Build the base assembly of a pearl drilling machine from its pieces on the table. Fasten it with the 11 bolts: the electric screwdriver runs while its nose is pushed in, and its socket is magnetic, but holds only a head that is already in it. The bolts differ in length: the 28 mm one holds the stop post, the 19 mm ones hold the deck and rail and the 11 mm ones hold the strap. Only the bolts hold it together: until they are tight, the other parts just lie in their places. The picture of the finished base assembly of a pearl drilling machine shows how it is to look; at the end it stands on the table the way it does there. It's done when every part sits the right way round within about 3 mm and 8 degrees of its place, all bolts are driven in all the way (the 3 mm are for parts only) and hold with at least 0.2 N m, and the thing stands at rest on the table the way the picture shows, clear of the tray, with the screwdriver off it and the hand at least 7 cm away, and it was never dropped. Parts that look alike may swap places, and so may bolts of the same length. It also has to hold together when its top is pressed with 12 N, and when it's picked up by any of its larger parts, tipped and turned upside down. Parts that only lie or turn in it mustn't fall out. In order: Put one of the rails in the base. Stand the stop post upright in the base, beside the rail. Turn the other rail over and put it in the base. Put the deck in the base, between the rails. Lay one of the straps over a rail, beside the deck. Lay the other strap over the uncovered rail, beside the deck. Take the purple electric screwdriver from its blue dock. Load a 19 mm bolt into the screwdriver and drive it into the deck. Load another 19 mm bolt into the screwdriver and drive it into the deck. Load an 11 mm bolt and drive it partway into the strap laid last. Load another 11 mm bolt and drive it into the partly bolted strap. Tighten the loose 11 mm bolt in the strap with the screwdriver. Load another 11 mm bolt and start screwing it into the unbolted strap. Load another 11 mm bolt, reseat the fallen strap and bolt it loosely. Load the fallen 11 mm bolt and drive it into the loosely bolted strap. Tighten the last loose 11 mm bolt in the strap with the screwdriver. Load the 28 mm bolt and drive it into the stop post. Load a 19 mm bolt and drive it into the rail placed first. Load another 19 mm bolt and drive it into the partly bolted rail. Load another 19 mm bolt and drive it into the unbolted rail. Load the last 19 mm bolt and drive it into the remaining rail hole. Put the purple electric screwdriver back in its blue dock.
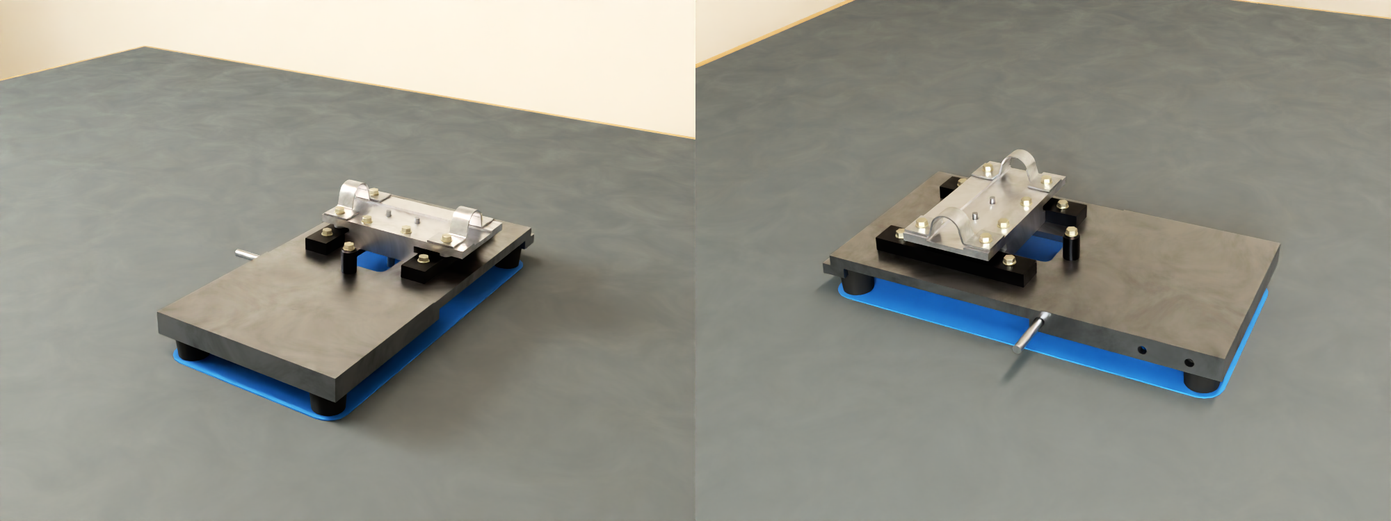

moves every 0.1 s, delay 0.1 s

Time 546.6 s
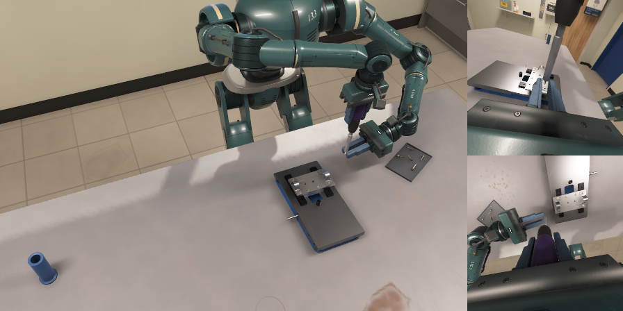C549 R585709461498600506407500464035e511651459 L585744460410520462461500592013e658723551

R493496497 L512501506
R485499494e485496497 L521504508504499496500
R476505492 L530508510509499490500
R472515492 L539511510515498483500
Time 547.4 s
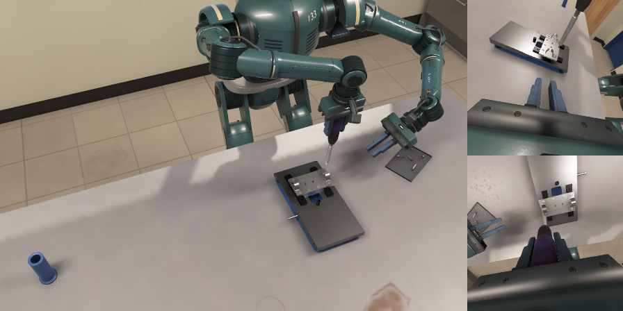C549 R570718456498600507407501464035e497654454 L609751466426559469453487587016e666707556

R499512500 L560522510523489467500e503480486
R500507500e501500500 L558521509520488468500
L555520507517489470500
L545521506514491475500
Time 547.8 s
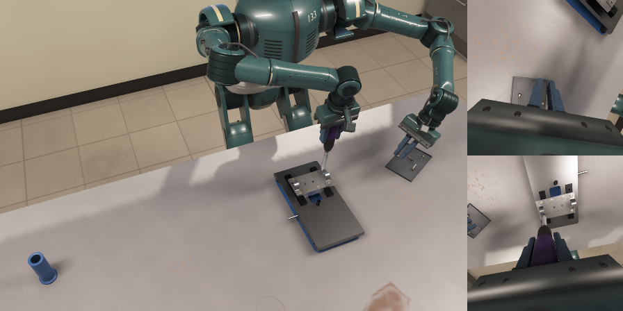C549 R569724456498600507407500464035e496656453 L635760470467593486433488573011e667698552

R500499500 L534522505510493480500
L521520503506495487500
L510516502503498493500
L503510502502499497500
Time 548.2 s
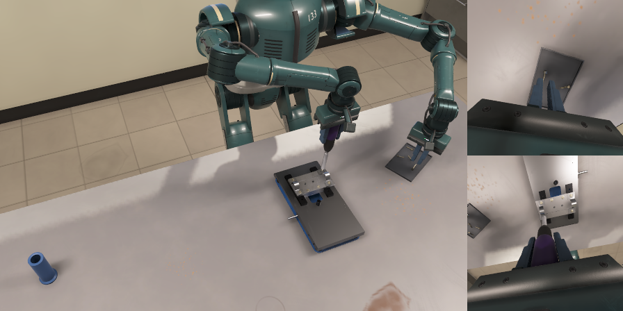C549 R569724456498600507407500464035e497656453 L651769472497600499423498564011e666698546

L500504501
hold
hold
hold
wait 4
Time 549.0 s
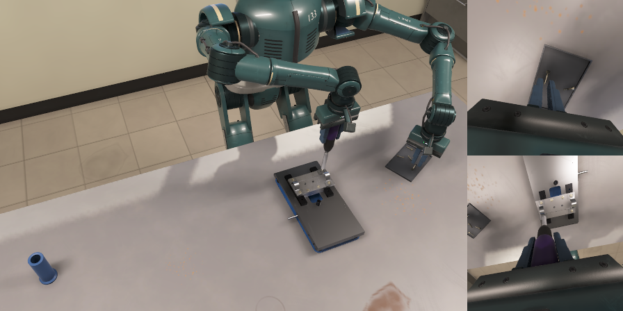C549 R569724456498600507407500464035e497656453 L652771473499600500422499563011e666699545

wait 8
R499501502
R499503503
R499504503
R500503501
R500502500
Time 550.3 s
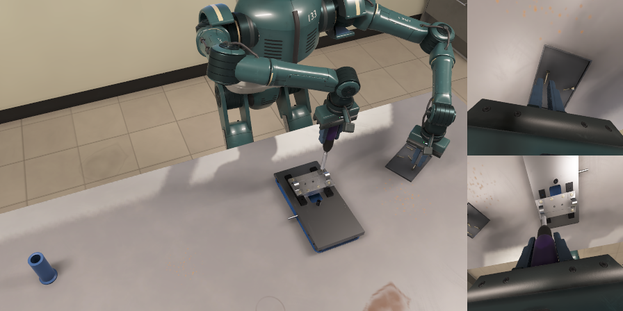C549 R569726457498600507407500464035e496656453 L652771473499600500422499563011e666699545

R500501500
R500501500
R500501500
R500501501
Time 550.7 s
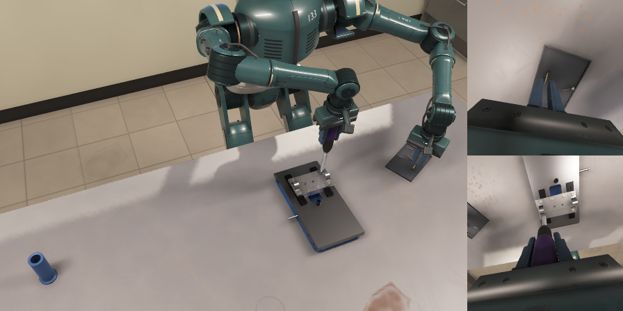C549 R569727457498600507407500464035e497657453 L652771473499600500422499563011e666699545

R500502501
hold
R500503500
hold
hold
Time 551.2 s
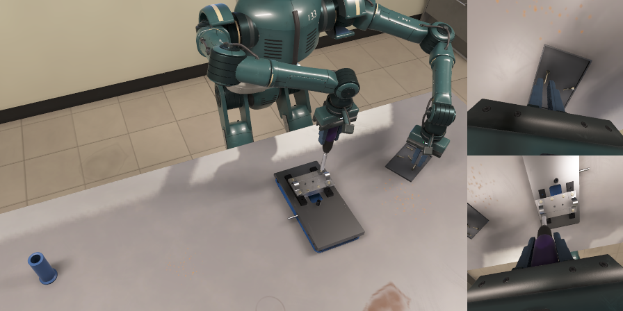C549 R569727458498600506407500464035e497657453 L652771473499600500422499563011e666699545

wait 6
R500501501
R500499501
R499498501
R499498500
hold
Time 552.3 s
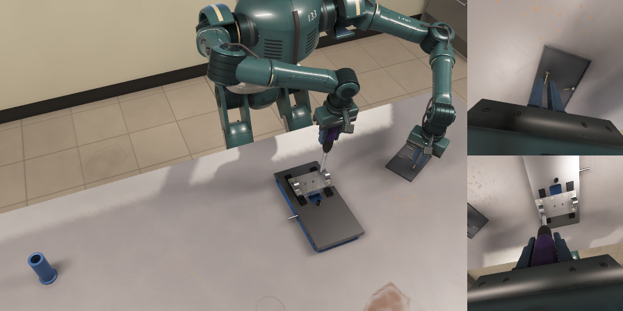C549 R569727458498600507407500464035e496657453 L652771473499600500422499563011e666699545

hold
hold
R500500500
R500501500
R500501500
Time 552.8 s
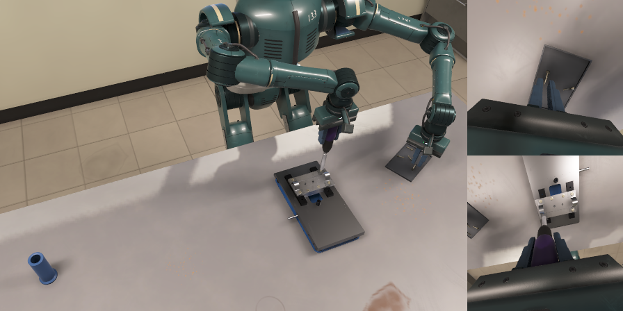C549 R568727458498600507407500464035e496657453 L652771473499600500422499563011e666699545

R500501500
hold
R500502500
hold
hold
hold
R500502500
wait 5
R500501500
R500500499
R500499499
R500498499
hold
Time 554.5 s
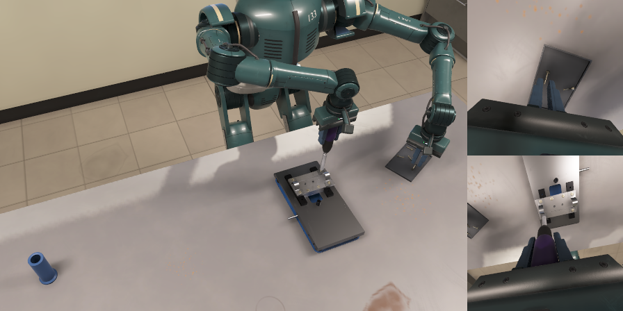C549 R569727457498600507407500464035e496657453 L652771473499600500422499563011e666699545

R501498500
hold
R500500500
hold
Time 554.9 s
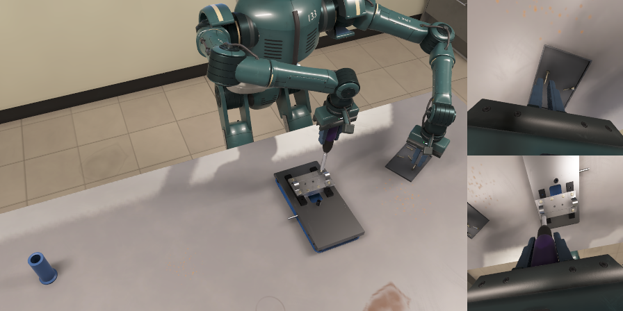C549 R569726457498600507407500464035e496657453 L652771473499600500422499563011e666699545

R500501500
R500501501
R500502501
hold
hold
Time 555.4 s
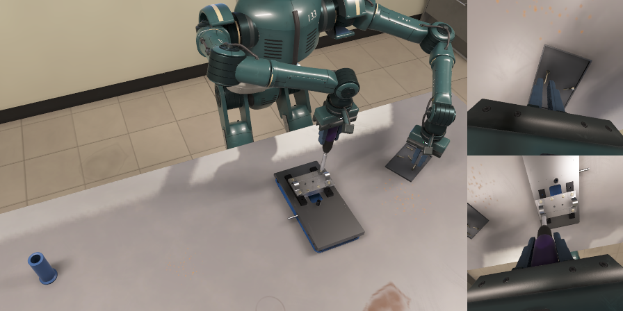C549 R569727457498600506407500464035e497657453 L652771473499600500422499563011e666699545

hold
R500502500
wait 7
R500500500
R500498500
R500497500
R500496500
hold
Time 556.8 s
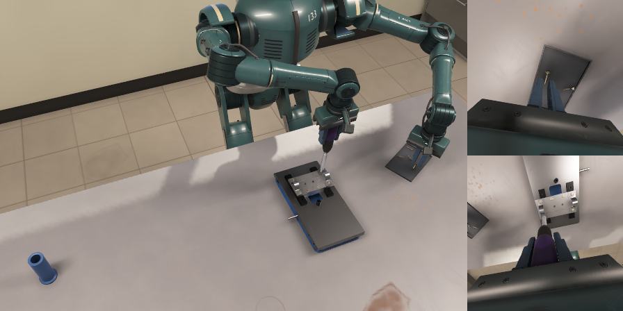C549 R569726457498600507407500464035e496657453 L652771473499600500422499563011e666699545

R500498500
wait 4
R500497500
R500494500
R501494498
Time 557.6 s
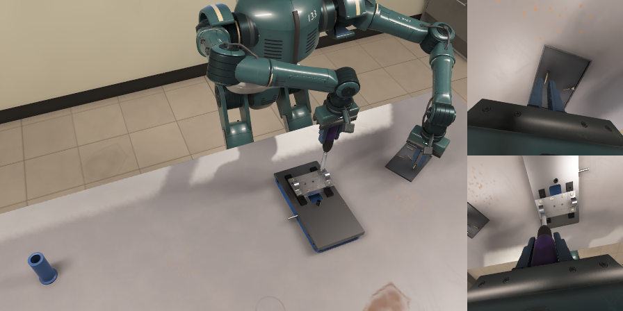C549 R569726457498600507407500464035e496657453 L652771473499600500422499563011e666699545

R501496497
R501498498
hold
hold
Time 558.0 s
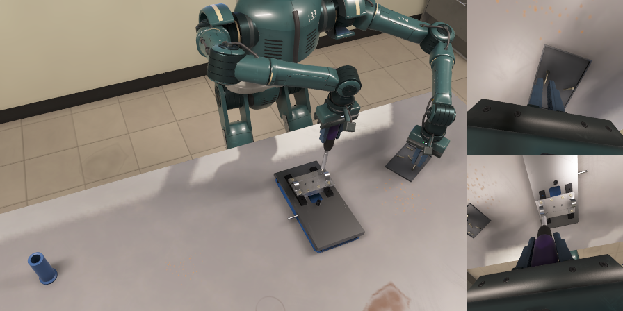C549 R569724456498600507407500464035e496656453 L652771473499600500422499563011e666699545

hold
R500499500
hold
hold
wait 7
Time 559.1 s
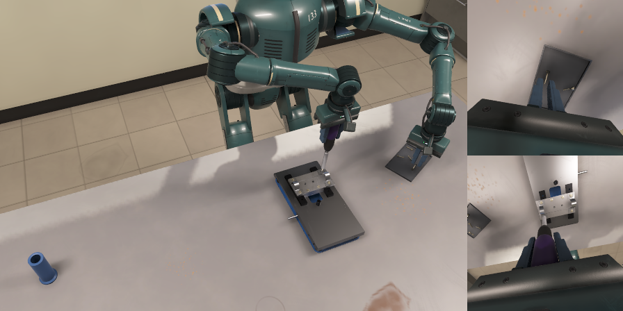C549 R569724456498600507407500464035e496656453 L652771473499600500422499563011e666699545

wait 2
R499500501
R499503503
R499505504
R500504502
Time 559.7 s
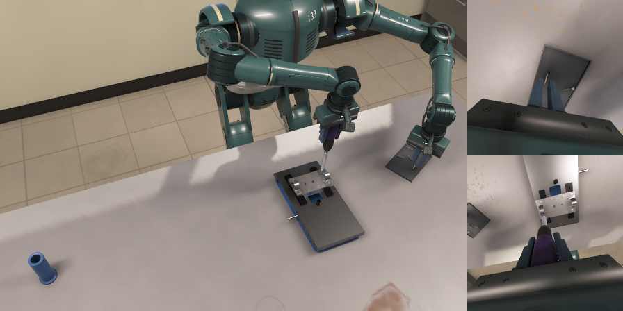C549 R569725457498600507407500464035e496656453 L652771473499600500422499563011e666699545

R500502500
R500501500
R500501500
R500501500
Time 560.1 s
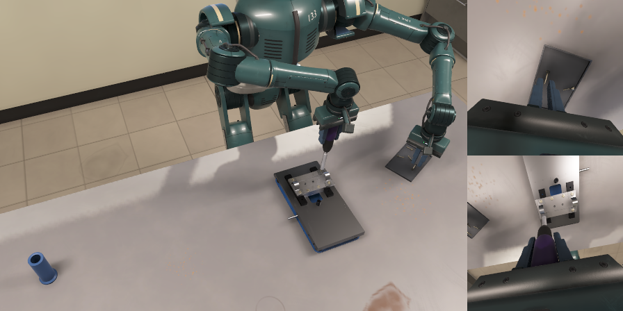C549 R569726458498600507407500464035e496657453 L652771473499600500422499563011e666699545

R500501500
R500501500
hold
R500500500
